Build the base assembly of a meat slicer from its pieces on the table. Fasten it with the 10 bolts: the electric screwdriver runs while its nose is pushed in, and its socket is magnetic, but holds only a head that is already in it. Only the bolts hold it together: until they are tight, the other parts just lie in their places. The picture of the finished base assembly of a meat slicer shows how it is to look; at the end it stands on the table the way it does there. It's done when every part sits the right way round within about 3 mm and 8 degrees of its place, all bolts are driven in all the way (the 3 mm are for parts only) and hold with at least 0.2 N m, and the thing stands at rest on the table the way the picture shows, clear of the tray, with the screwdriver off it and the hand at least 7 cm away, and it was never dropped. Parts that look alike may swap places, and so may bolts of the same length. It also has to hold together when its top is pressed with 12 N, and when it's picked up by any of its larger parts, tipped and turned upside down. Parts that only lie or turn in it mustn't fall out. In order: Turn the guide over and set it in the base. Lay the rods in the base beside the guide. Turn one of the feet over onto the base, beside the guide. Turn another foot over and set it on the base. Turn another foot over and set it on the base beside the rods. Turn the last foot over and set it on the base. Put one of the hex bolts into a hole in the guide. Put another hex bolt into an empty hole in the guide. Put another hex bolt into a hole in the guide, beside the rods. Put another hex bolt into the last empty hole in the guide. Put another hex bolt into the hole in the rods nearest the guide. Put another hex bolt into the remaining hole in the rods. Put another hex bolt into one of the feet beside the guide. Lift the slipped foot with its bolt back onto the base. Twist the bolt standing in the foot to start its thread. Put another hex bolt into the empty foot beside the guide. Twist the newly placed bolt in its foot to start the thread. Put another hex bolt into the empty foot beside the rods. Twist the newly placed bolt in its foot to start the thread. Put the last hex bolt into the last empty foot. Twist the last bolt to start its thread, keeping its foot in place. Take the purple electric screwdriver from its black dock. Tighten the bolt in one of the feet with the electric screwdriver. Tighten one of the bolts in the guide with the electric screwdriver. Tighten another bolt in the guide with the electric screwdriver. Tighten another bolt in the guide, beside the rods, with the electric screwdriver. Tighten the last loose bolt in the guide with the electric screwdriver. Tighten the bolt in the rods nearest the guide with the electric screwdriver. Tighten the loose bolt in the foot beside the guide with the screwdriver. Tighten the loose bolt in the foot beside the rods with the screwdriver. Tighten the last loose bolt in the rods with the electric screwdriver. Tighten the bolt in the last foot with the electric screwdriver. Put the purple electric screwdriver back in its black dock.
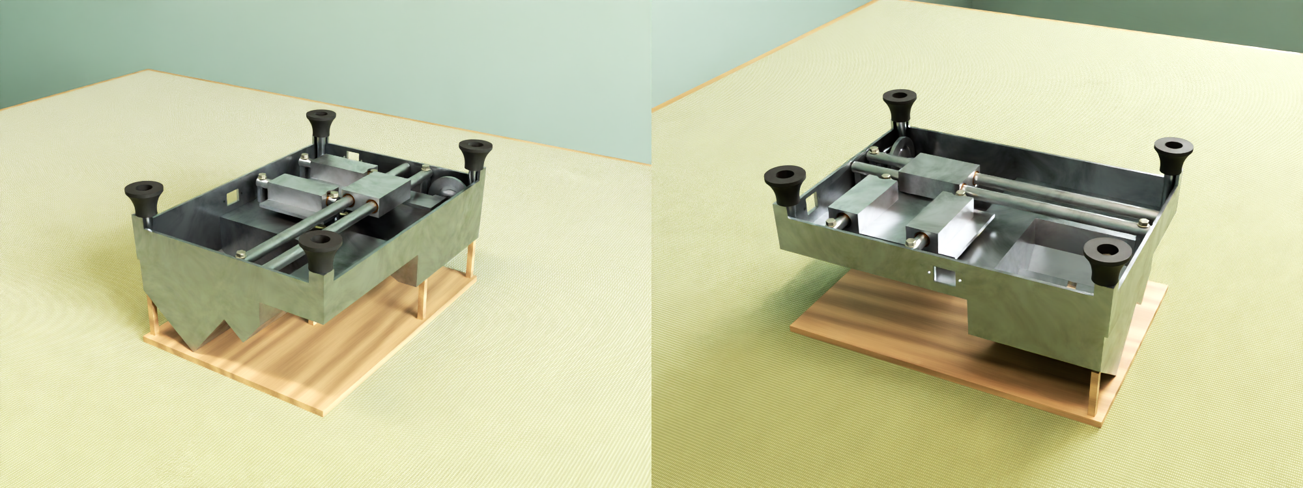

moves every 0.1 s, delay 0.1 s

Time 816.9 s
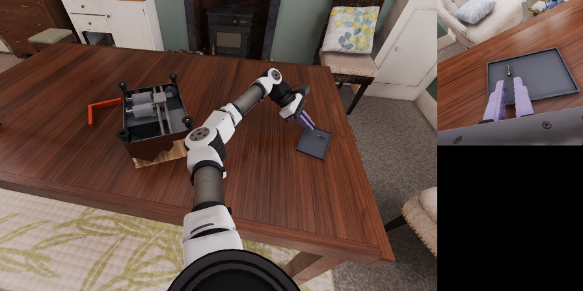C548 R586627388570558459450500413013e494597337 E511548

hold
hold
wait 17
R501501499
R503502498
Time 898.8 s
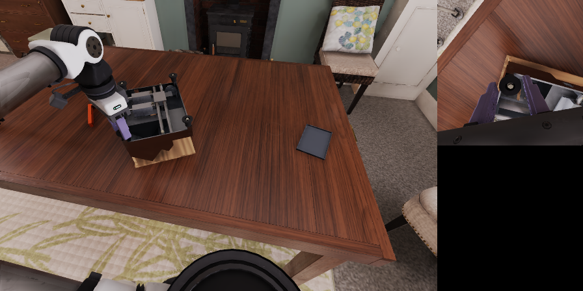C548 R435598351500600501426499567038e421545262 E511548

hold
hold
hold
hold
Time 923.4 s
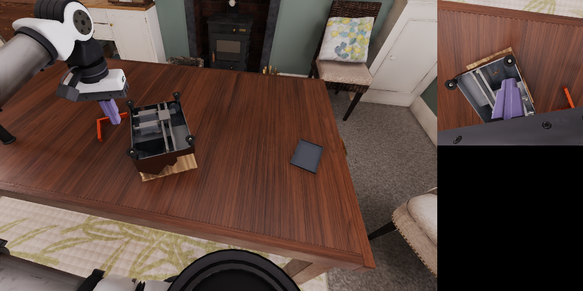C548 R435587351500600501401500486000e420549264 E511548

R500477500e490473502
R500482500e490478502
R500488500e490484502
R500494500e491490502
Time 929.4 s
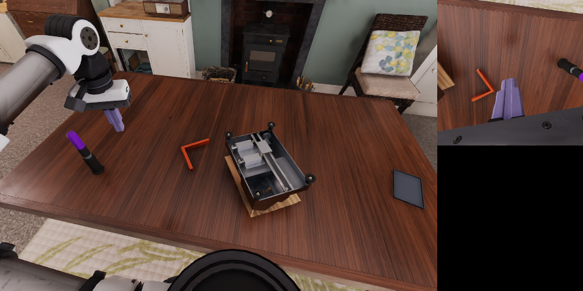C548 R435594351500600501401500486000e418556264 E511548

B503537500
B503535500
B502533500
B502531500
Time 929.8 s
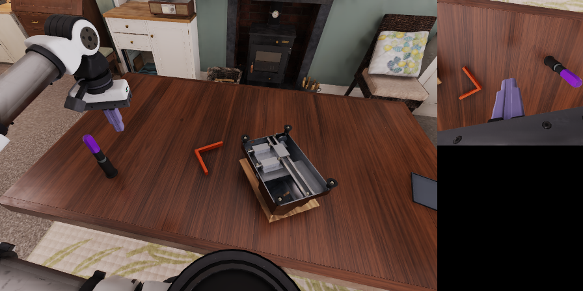C548 R435594351500600501401500486000e420556264 E511548

B502528500
B502526500
B502523500
B501520500
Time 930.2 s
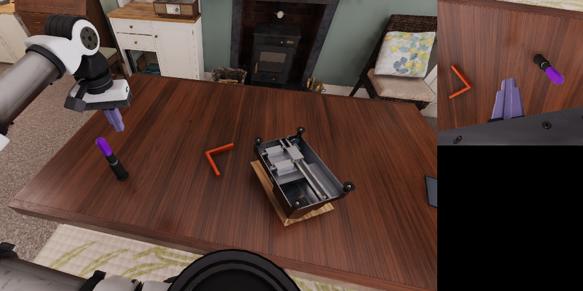C548 R435594351500600501401500486000e418556264 E511548

B501516500
B501513500
B501510500
B500507500
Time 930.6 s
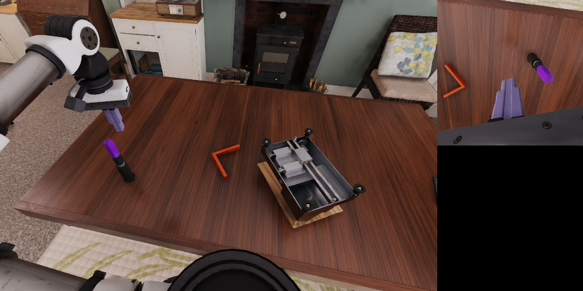C548 R435594351500600501401500486000e418556264 E511548

hold
hold
hold
hold
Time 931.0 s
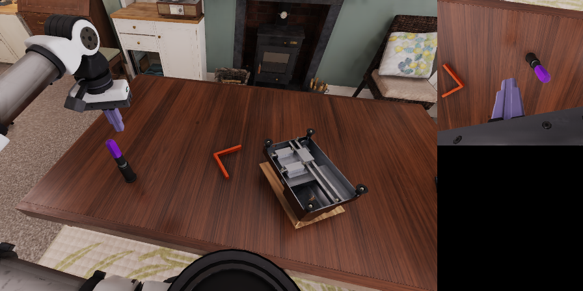C548 R435594351500600501401500486000e418556264 E511548

hold
hold
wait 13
R500500500500500500540
R499501501500497500540
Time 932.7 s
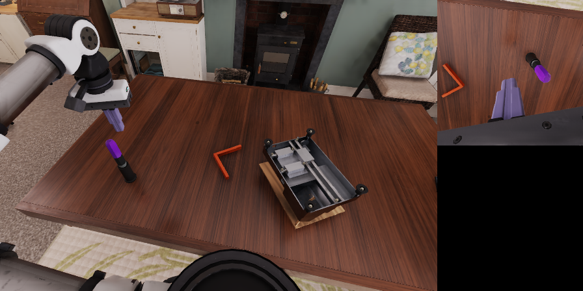C548 R435594351500600501401500486000e418556264 E511548

R498502502500494500540
R495504504500486500540
R493506505500478500540
R491508506500473500527
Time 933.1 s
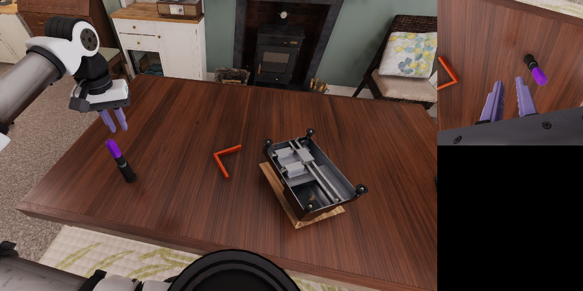C548 R433596353500600501408500462041e418555265 E511548

R490510507500470500500
R489510508500468500500
R488509508500467500500
R488509508500467500500
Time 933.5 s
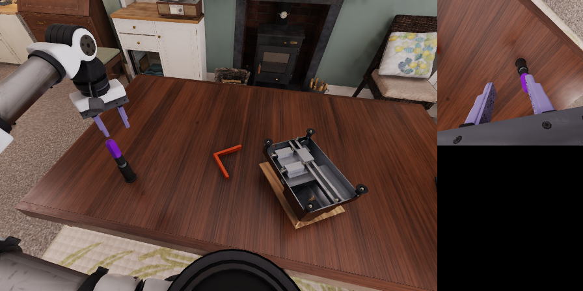C548 R429600356500600500431500428046e419555267 E511548

R489510508500468500500
R490510508500468500500
R489510508500468500500
R488510507500468500500
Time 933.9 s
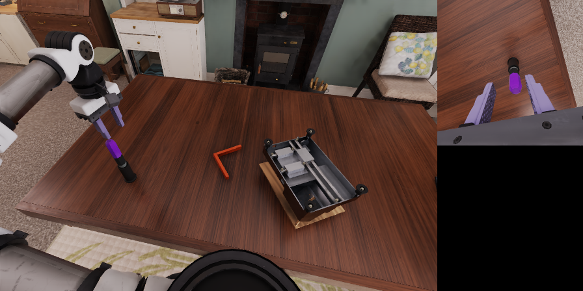C548 R423605360500600499478499402046e419555270 E511548

R488510507500468500500
R489510508501468501500
R489510508501467501500
R488509508500467500500
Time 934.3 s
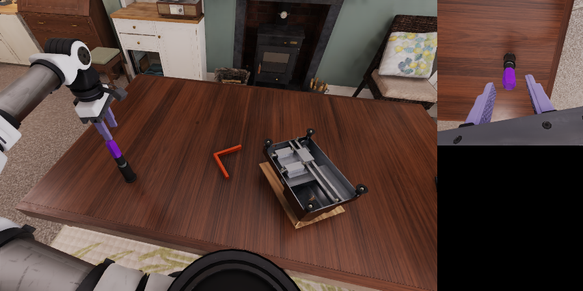C548 R418609363499600500526500404046e420556272 E511548

R489509507500468500500
R490509507500470500500
R491508506500473500500
R493507504500480500500
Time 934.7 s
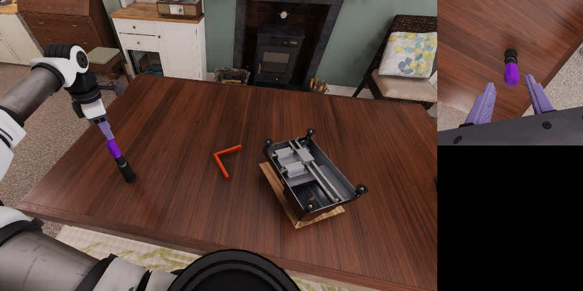C548 R414612366500600499561499421046e421557275 E511548

R496504503501488500500
R498502502501494500500
hold
hold
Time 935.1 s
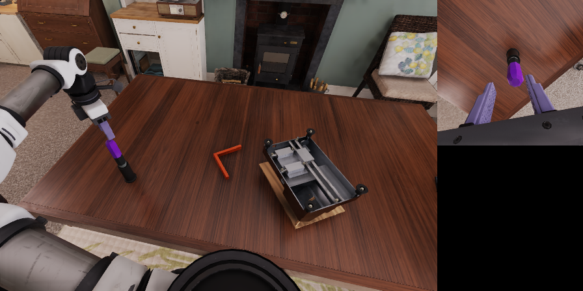C548 R413613367500600500570500428046e421557276 E511548

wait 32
R500501499
R500503498500498500500
R500508496499497500500
R500514494499496500500
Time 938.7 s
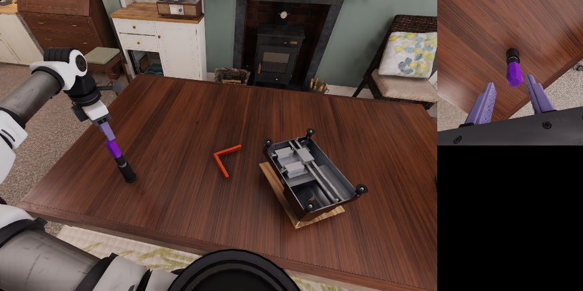C548 R413615366500600499571499430046e420558275 E511548

R500519494500496500500
R500523495500497500500
R500525497
R500526498
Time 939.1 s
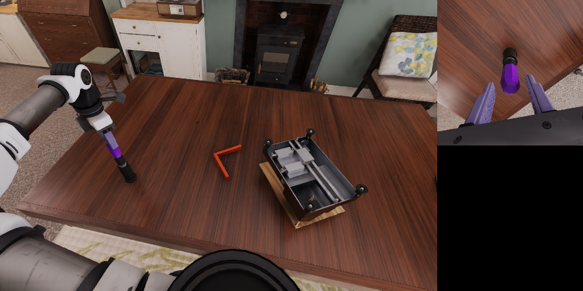C548 R413624364500600499574499433046e419562274 E511548

R500524499
R500521500
R500516501
R500510501
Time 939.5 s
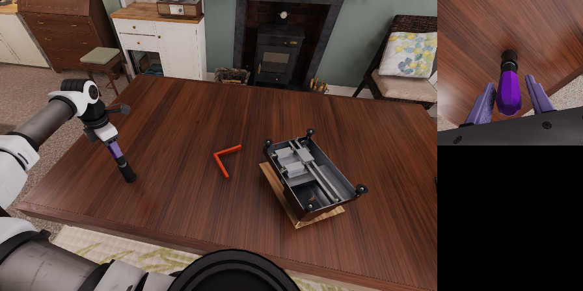C548 R413634364500600499574499433046e418566274 E511548

R500505501
hold
hold
R500500500500500500471
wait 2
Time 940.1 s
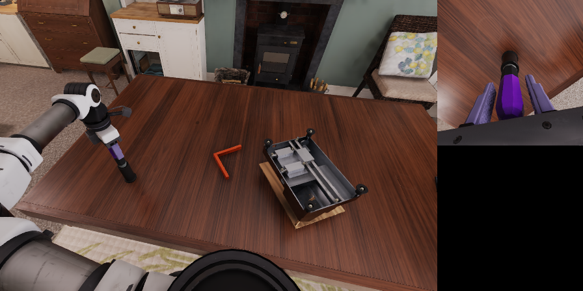C548 R413635364500600499574499433046e418567274 E511548

hold
hold
hold
hold
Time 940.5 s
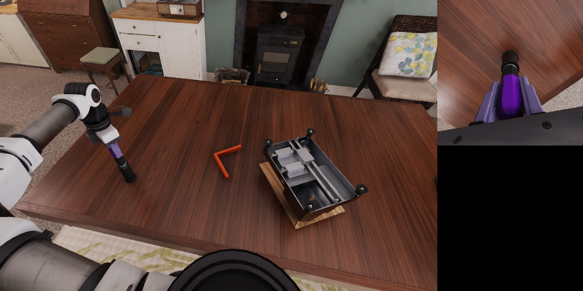C548 R413635364500600499574500433029e418567274 E511548

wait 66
R500497499
R500493499
R500484499
R500473500
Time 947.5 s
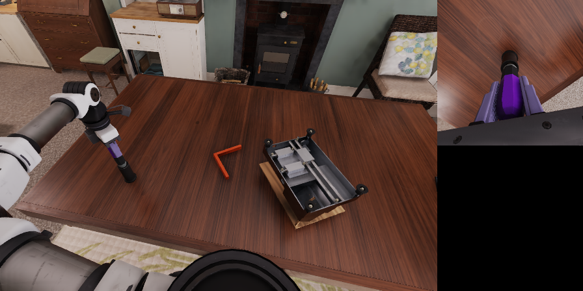C548 R413632364500600499574499433029e419565274 E511548

R499465500
R500461500
R503462500
R509466500
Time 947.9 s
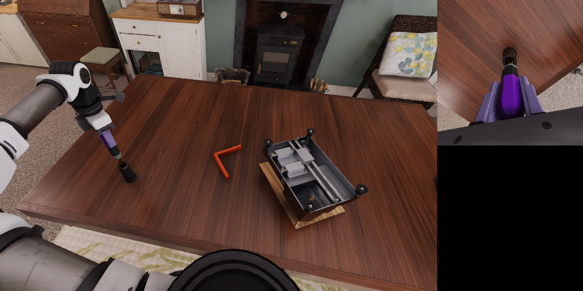C548 R413617364500600499574499433029e420558273 E511548

R521473501501500500500
R535480501
R546487502501500499500
R552492504501500498500
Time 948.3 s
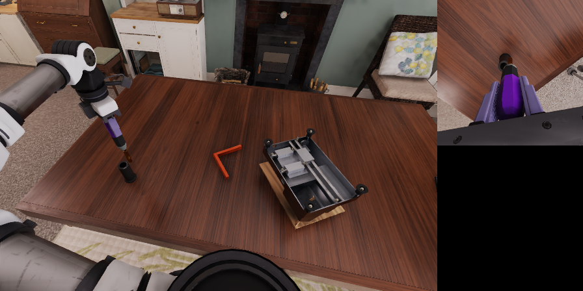C548 R427608364500600500574500433029e421552273 E511548

R554494504502500498500
R554493504
R554493504501500498500
R554494505501500498500
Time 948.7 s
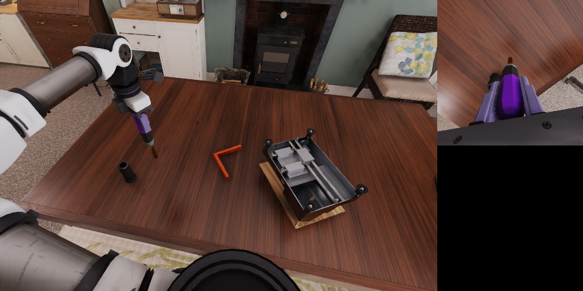C548 R450605366503600502574500433029e423550277 E511548

R553495505502500499500
R554494505502500499500
R554493504501500498500
R553493503501500498500e511500523
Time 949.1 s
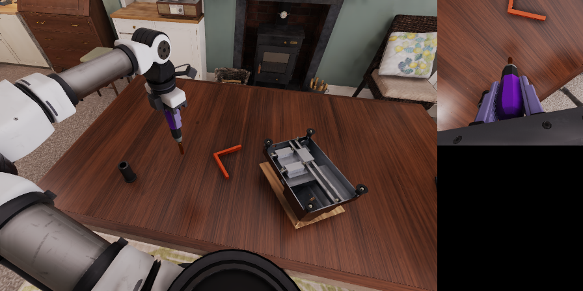C548 R473603368504600504574500433029e428547285 E511548

R553494502e510507525
R553495501502500499500
R553494502502500498500
R553494503
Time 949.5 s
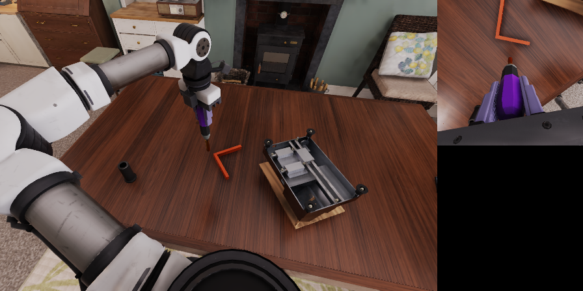C548 R496601369506600507574500433029e433547296 E511548

R553494504501500499500
R553494504502500499500e524497528
R553494503502500498500e523510530
R553493502
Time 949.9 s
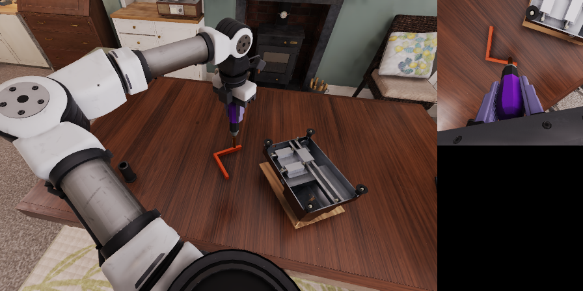C548 R518599371508599509575500433029e444547309 E511548

R551493502501500498500
R548492503502500499500
R539493503502500499500
R526495502
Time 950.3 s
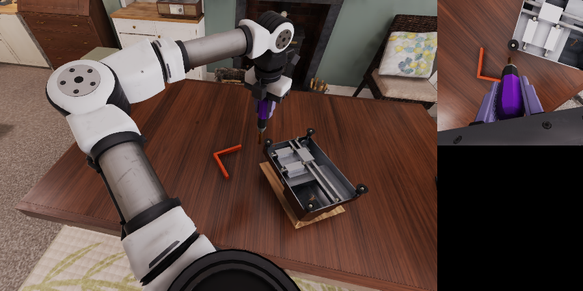C548 R539596372509599510575500433029e456545318 E511548

R513497501
hold
R501499500
hold
hold
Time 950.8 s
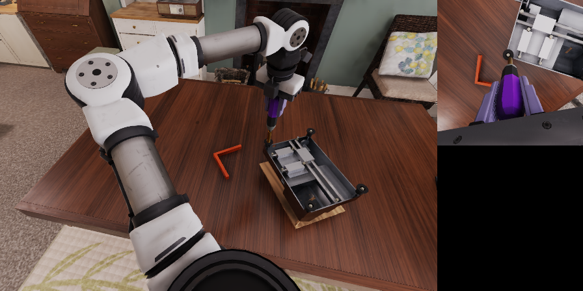C548 R542596372510599511575500433029e459545320 E511548

R499499500
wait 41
R499499501
R498499502501500499500
R497499502
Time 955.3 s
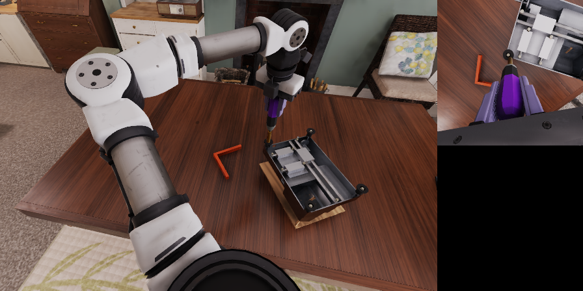C548 R542596373510599511575500433029e458545320 E511548

R497499501
hold
hold
hold
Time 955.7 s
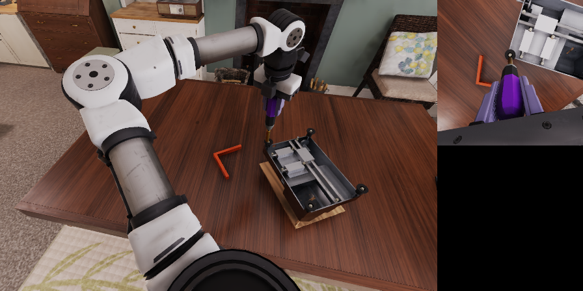C548 R541596373511599511575500433029e458545319 E511548

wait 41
R501500500
R503502502
R504504503
R504505503
R503504502
